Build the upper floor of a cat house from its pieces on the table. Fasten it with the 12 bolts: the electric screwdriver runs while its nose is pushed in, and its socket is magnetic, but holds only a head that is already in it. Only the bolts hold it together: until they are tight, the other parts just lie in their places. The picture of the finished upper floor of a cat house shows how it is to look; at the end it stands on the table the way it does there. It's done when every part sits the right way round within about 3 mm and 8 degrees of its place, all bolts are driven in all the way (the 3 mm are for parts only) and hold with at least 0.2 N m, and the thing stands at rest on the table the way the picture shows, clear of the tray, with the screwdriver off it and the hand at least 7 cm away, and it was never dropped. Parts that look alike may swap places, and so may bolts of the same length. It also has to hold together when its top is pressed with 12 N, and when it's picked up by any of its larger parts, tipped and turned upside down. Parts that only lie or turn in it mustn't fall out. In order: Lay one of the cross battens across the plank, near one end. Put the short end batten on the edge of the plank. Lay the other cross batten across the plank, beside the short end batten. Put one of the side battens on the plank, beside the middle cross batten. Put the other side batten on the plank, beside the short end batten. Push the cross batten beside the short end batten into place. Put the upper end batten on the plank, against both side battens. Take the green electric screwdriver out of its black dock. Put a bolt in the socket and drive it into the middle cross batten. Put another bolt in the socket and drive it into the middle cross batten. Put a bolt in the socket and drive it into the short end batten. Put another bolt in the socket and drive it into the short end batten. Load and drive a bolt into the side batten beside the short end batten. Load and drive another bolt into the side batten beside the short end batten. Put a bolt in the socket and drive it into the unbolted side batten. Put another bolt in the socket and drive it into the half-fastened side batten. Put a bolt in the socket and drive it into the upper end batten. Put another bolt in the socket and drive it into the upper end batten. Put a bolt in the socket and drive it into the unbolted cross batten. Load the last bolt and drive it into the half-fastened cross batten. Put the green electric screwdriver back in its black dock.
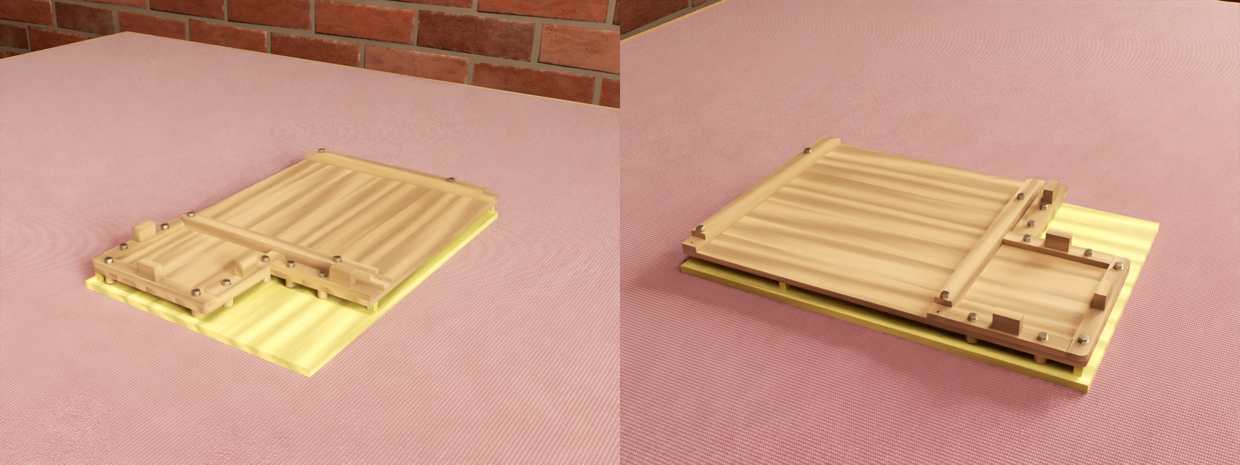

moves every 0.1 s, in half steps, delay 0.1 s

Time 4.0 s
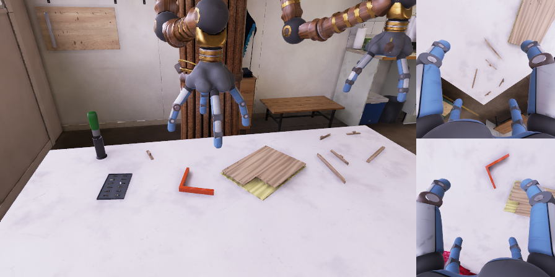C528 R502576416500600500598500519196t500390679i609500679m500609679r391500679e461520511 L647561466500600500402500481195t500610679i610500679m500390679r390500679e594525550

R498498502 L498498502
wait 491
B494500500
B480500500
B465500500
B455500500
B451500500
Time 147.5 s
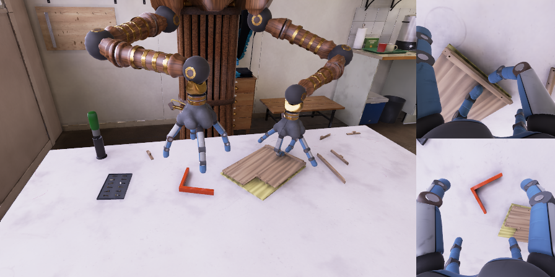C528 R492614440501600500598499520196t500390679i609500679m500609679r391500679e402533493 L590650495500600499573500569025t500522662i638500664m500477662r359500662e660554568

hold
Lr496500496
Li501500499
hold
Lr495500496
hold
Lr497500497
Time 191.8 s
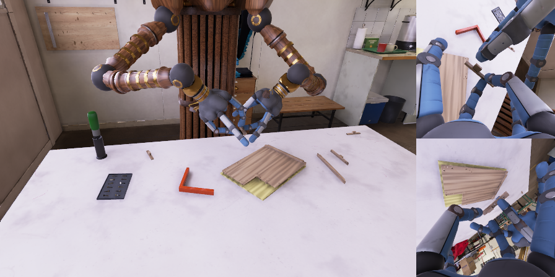C528 R528602465569571514569429512026t500477679i646500658m500522678r354500657e393569511 L536607479430571488431429486000t500509678i615500677m500491678r385500677e639590571

R510510521502504498500
R512512517
R513512511
R511510507
R509508505
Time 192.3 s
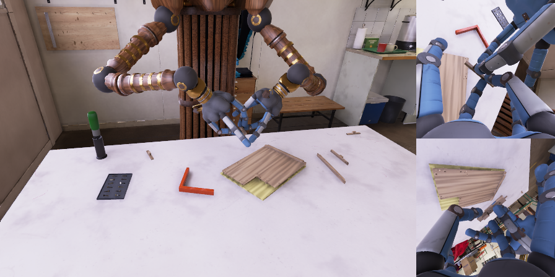C528 R531605469570570513569428510026t500477679i646500658m500522678r354500657e393571513 L536607479430571488431429486000t500509678i615500677m500491678r385500677e639590571

R506506503
R506504503
R504502504
hold
hold
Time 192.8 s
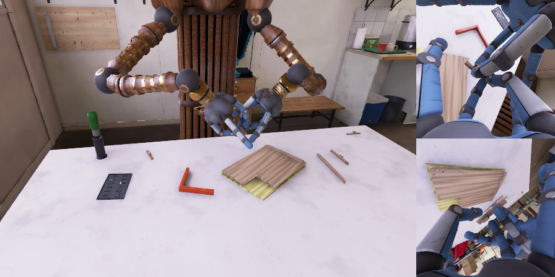C528 R533607470570570513569428510026t500477679i646500658m500522678r354500657e395573513 L536607479430571488431429486000t500509678i615500677m500491678r385500677e639590571

Rt500504500m500496500
hold
Rt500504500m500496500
Rt500504500m500495500
Rt500504500
Rt500504500m500495500
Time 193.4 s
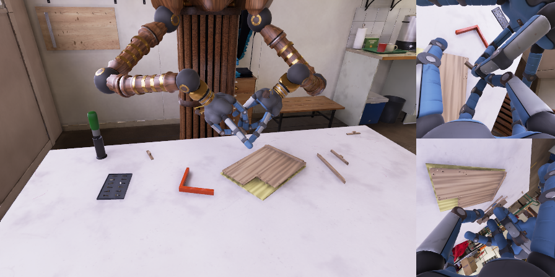C528 R533607470570570513569428510014t500483679i646500658m500517679r354500657e395573513 L536607479430571488431429486000t500509678i615500677m500491678r385500677e639590571

Rt500504500m500495500 Lt500488492
Rt500504500m500495500
Rt500505500m500495500
Rt500501499m500497498 Lt500488493
Rt500503497i498500502m500493495r502500502
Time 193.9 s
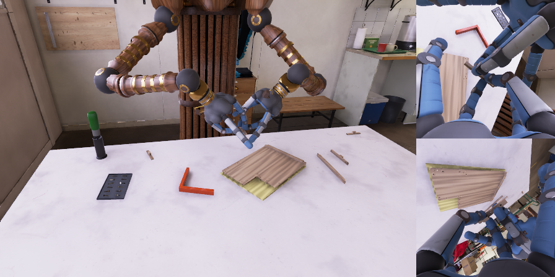C528 R533607470570570513569428510005t500488680i646500658m500512680r354500657e395573513 L536607479430571488431429486000t500509678i615500677m500491678r385500677e639590571

Rt500506495i494500505m500489492r506500505
Rt500508495i492500506m500488493r508500506
Ri492500506m500489494r508500506
Ri492500506r508500506
Ri492500506r508500506
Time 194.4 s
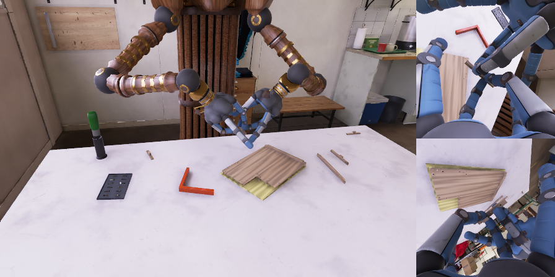C528 R533607470570570513569428510003t500488678i637500664m500511678r363500664e395573513 L536607479430571488431429487000t500509678i615500677m500491678r385500677e639590571

Ri492500505r508500505
Ri492500505r508500505
Ri492500505r508500505
Ri492500505r508500505
Ri492500504r508500504 Lt500493496m500510495
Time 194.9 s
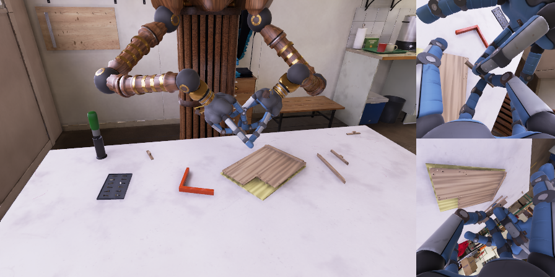C528 R533607470570570513569428510003t500488678i625500673m500511678r375500673e395573513 L536607479430571488431429487000t500509678i615500677m500491678r385500677e639590571

Ri495500502 Lt500499500m500501500
Ri497500501 Lt500501500m500499500
Ri497500501r503500501 Lt500501499m500499499
Ri497500501r503500501 Lt500502499m500498499
Lt500502499m500498499
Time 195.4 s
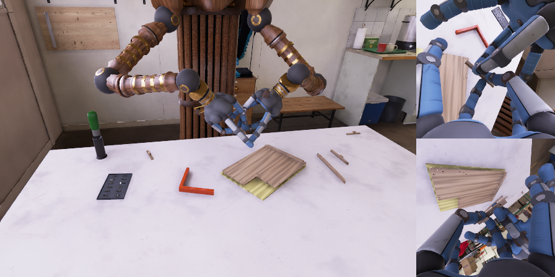C528 R533607470570570513569428510003t500488678i618500676m500511678r382500676e395573513 L536607479430571488431429486002t500511678i615500677m500489679r385500677e639590571

Lt500509500i512500494m500492500r489500494
Lt500510501i520500489m500490501r480500489
Li520500488m500491501r480500488
Li518500488r485500490
Li512500491r489500492
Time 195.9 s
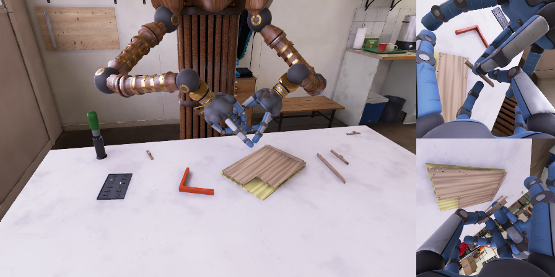C528 R533607470570570513569428510003t500488678i616500677m500511678r385500677e395573513 L536607479430571488431429486022t500521678i632500668m500480679r368500668e639590571

Li507500494r492500494
Li503500498r494500495
hold
Li504500496
Rm500490494
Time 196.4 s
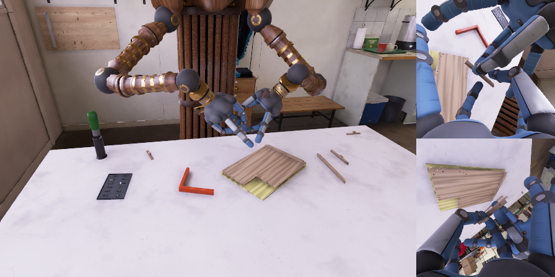C528 R533607470570570513569428510003t500488678i616500677m500511678r385500677e395573513 L536607479430571488431429486025t500522679i644500659m500478679r355500658e639590571

hold
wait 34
Rm500490495
hold
hold
Rm500490494
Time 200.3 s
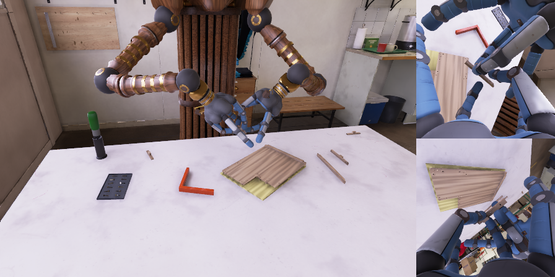C528 R533607470570570513569428510003t500488678i616500677m500511678r385500677e395573513 L536607479430571488431429486025t500522679i646500657m500478679r354500658e639590571

hold
hold
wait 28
L504496502
L510488503
R496496502 L521478504e514486500
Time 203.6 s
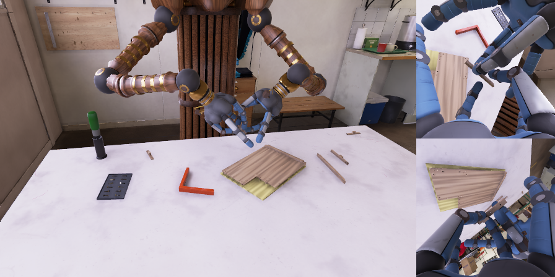C528 R533607470570570513569428510003t500488678i616500677m500511678r385500677e395573513 L536607479430571488431429486025t500522679i646500657m500478679r354500658e639590571

R492492501 L529470507
R492490497496498502500 L539462510500500498500
R495492491495496509500 L546458515500502496500
R508502481488488517500 L555460526499506488500e537460506
R525518471481480530500 L567464539498512480500
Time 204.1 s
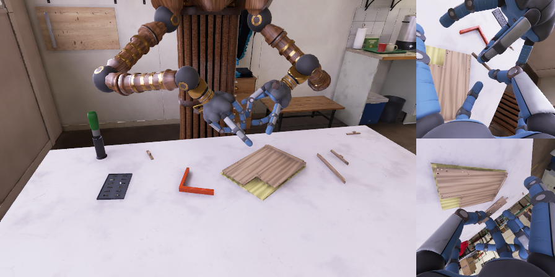C528 R531605468568572513571431513003t500488678i616500677m500511678r385500677e394570511 L546598481431572487430430487025t500522679i646500657m500478679r354500658e645585573

R540536465476474539500e589418414 L566470551497516476500
R552548464475468543500 L563478557497516472500
R556552464475466545500 L559480560497518470500e544440511
R556552464477468545500 L556480554499518470500
R554550464479470543500 L552482549499516472500
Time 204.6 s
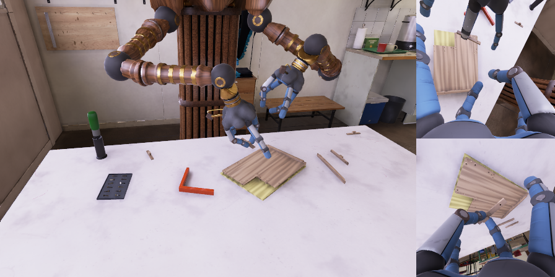C528 R540615459540591511581460542003t500488678i616500677m500511678r385500677e420550491 L563592493446584492416446498025t500522679i646500657m500478679r354500658e657571578

R554552462482472538500 L552484551499518472500
R558558461486476534500 L554484554500520468500
R552562464489484523500e635498505 L559482558500522464500e531430509
R539564470493492511500 L565480561500524464500
R525552475494498505500 L563478559502522466500e535414522
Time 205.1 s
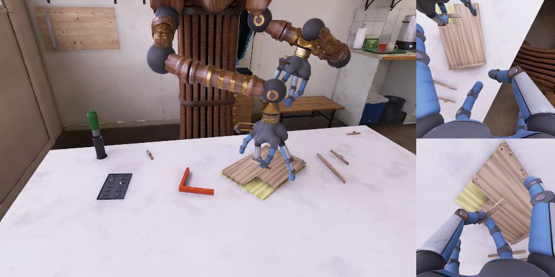C528 R557633447501600502573497568003t500488678i616500677m500511678r385500677e460543486 L582587509475597497405476517025t500522679i646500657m500478679r354500658e666555582

R518536484496500500500 L556480554503518470500e539384526
R509518491 L545484543501514476500e531392525
L527488529502508486500e516428516
L512492515501504494500
hold
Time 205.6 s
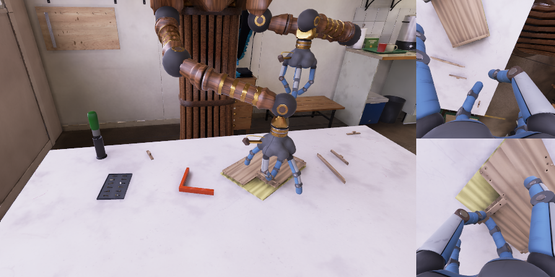C528 R562642443499600501573500569003t500488678i616500677m500511678r385500677e471547488 L596583521498600499405499531025t500522679i646500657m500478679r354500658e675530589

hold
hold
hold
hold
hold
hold
Rm500491495
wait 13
Rt500508496
hold
hold
